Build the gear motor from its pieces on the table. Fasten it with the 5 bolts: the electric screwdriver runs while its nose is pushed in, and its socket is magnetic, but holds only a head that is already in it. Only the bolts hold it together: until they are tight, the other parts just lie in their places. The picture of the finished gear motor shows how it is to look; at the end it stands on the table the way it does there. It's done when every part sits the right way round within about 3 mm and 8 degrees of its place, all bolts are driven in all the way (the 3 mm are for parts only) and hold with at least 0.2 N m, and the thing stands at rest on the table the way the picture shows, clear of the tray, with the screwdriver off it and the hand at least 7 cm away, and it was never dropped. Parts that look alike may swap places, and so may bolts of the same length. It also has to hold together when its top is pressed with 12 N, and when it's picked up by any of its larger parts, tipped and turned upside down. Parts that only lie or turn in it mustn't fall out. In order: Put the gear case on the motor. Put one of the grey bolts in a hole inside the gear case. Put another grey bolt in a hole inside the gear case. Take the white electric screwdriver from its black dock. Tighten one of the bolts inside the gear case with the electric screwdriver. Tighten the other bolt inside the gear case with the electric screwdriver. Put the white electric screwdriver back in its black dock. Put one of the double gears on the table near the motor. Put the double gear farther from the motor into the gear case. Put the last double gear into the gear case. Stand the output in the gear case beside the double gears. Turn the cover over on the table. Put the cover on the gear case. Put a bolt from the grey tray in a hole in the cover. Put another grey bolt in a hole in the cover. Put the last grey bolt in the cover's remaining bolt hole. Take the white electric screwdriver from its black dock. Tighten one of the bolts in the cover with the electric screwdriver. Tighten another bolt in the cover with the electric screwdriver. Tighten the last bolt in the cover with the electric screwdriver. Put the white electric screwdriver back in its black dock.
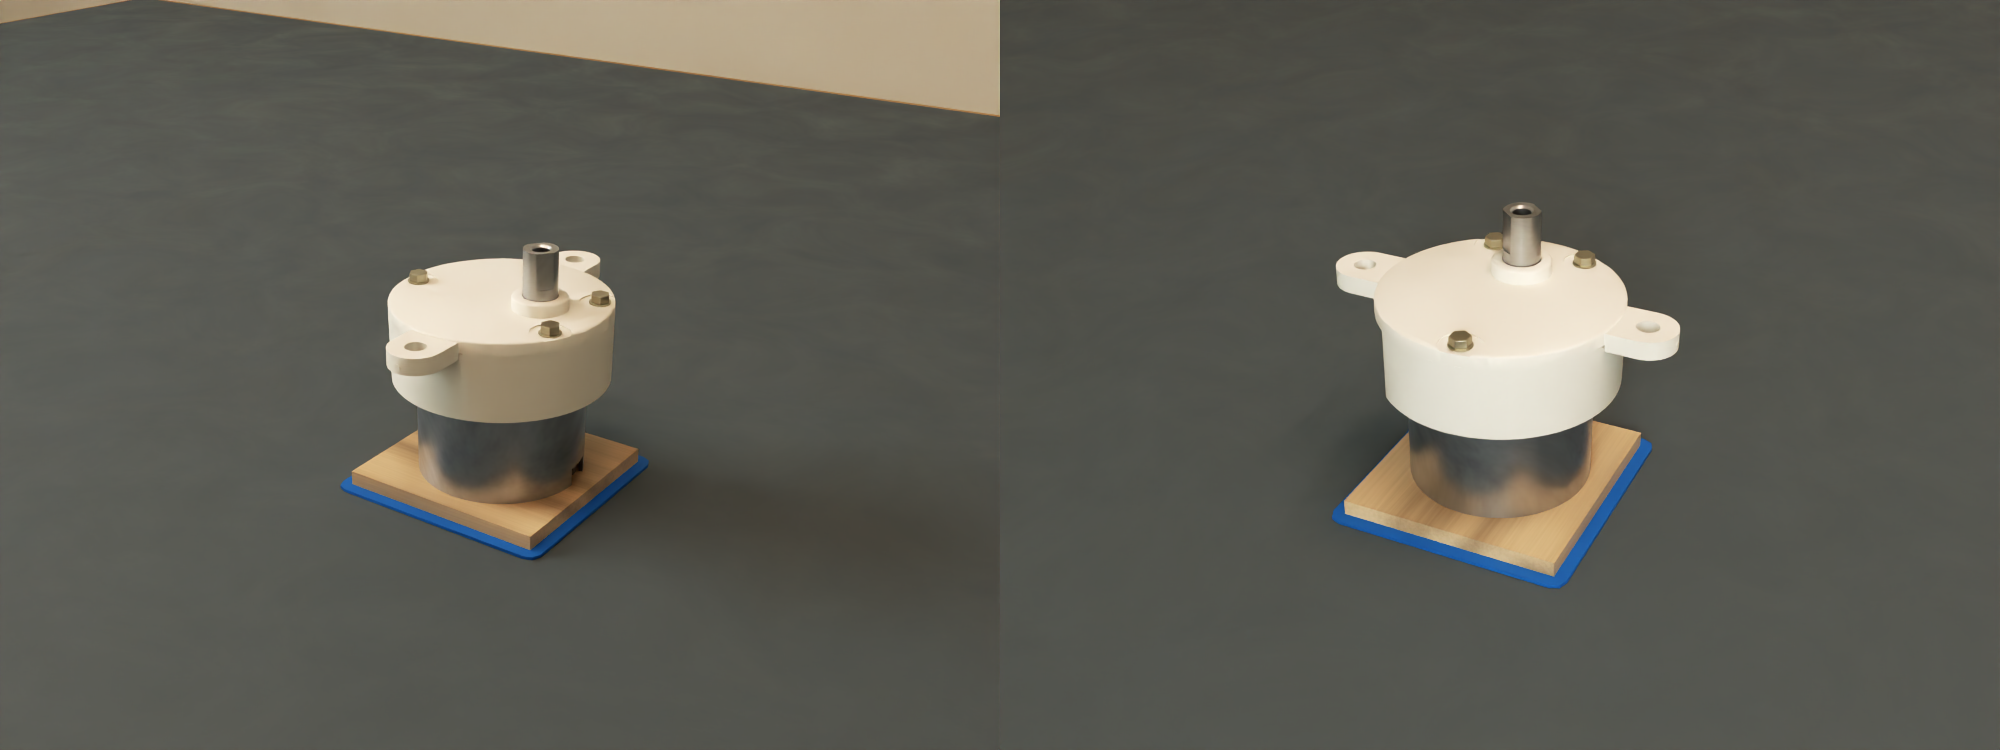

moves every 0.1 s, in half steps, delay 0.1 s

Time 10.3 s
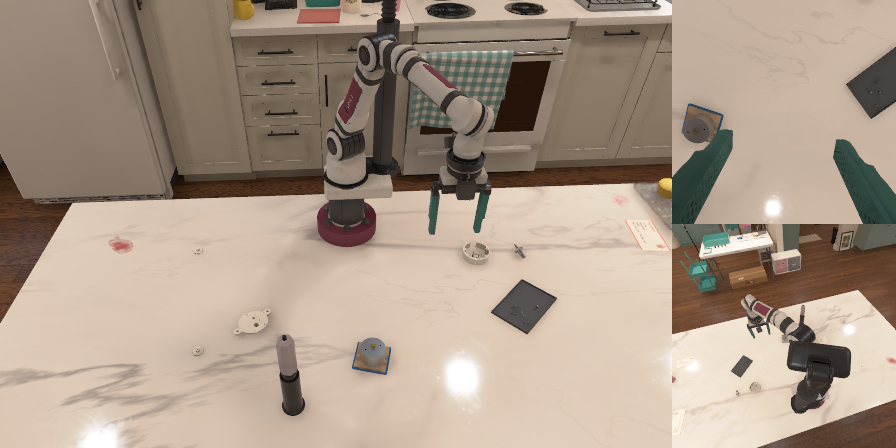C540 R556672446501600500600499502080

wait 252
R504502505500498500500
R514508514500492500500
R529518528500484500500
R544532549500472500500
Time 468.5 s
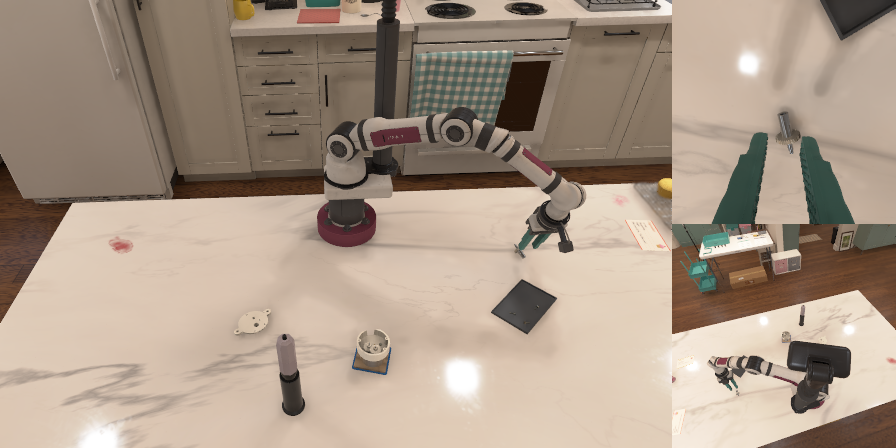C540 R620730496496593537401500490026

R501510507482486494500
R501516510472476492503
R497520513467470491500
R497522513464470491500
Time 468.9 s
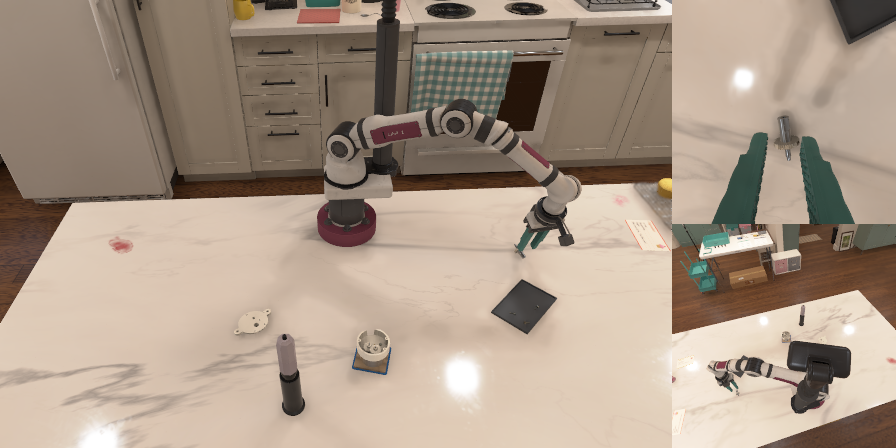C540 R620732497496596526402502479026

R498524510470476492496
R498526507476480494500
R498524504483486496500
R500524503490492498500
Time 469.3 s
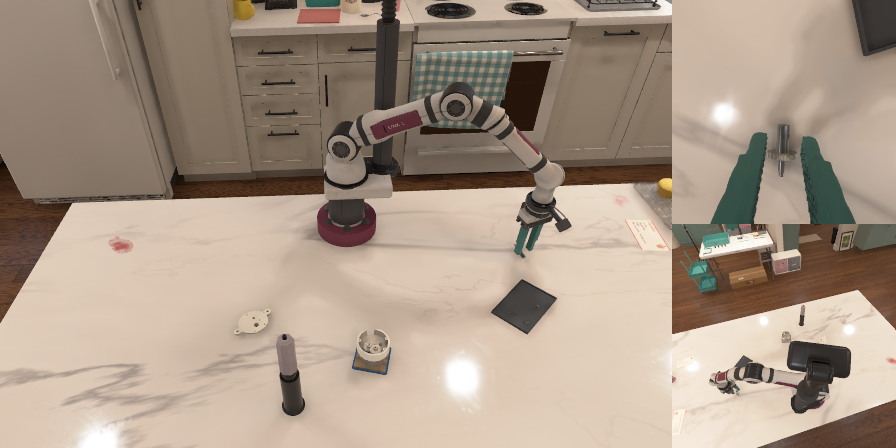C540 R620737499499600505408501462024

R501520502
R501514502
R500506500
R500502500500500500476
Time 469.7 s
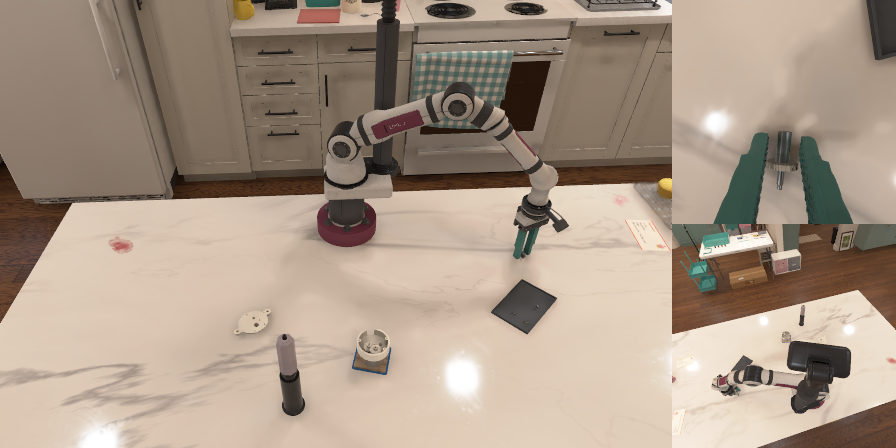C540 R620741500500600501409500458024

hold
hold
hold
hold
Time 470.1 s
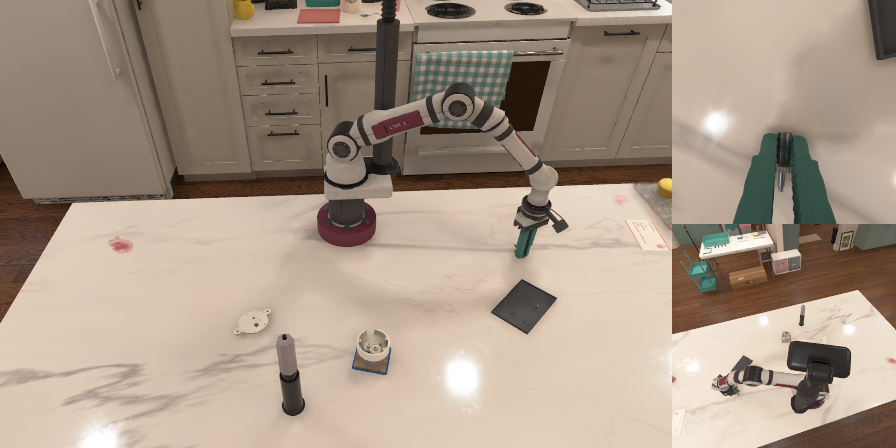C540 R620742500500600501409500458010

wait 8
R500498500
R500488500
R499478498500506500500
R495476494500520500500
R491480489500534500500
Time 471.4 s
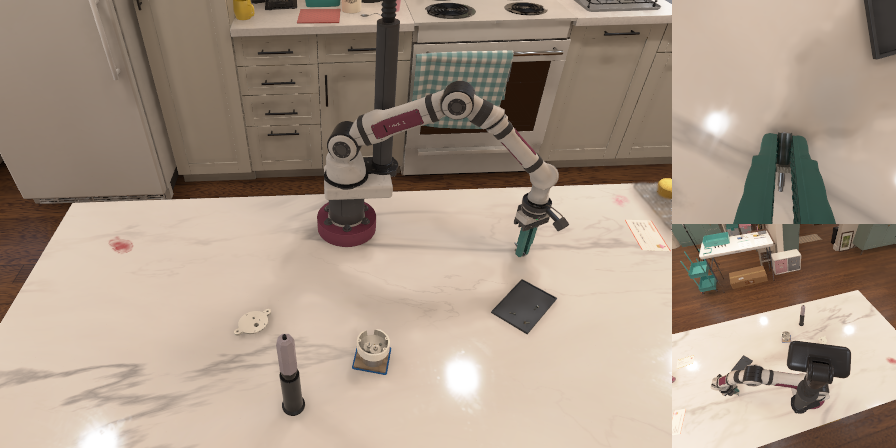C540 R620739500500600501409500460010

R487486485498548501500
R487490482498556501500
R487496482500560500500
R489502481500558500500
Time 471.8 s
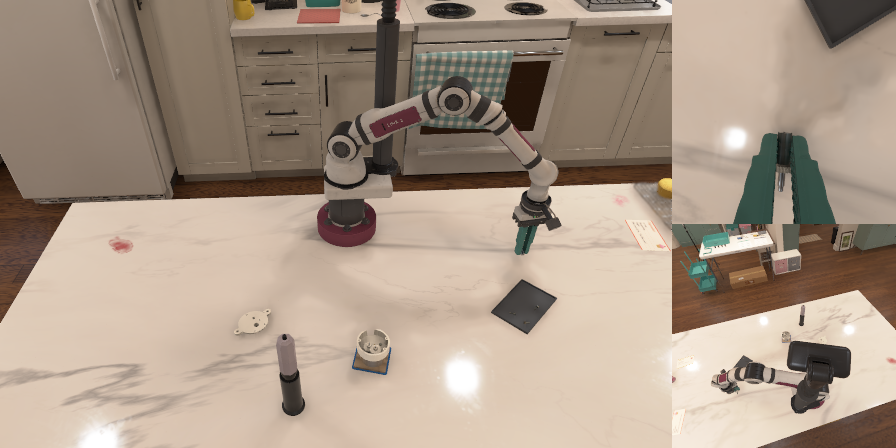C540 R617736497500600500401500490010

R492510484500550500500
R494518487500540500500
R495524491500526500500
R498524494500516500500
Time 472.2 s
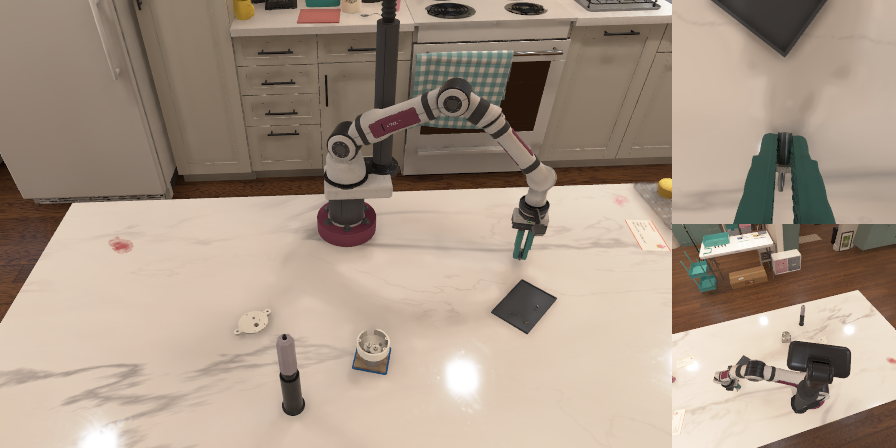C540 R616738494501600500403500525010

R500516497
hold
R500502500
hold
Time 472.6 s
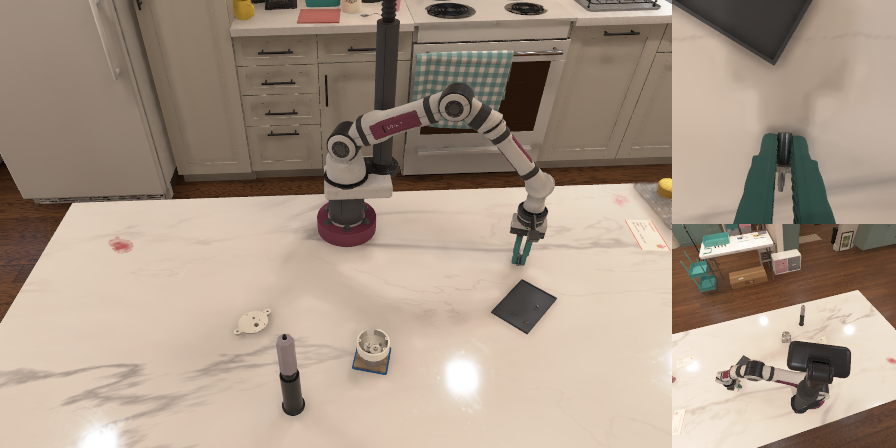C540 R615741493501600500405500532010

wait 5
R500500500500500500514
hold
hold
hold
hold
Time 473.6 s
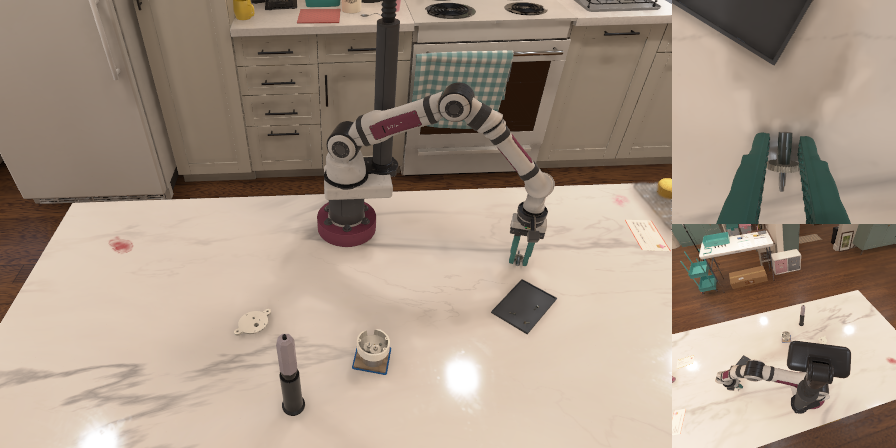C540 R615742493501600500405500532024

hold
hold
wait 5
R500498500
R498482501503500500500
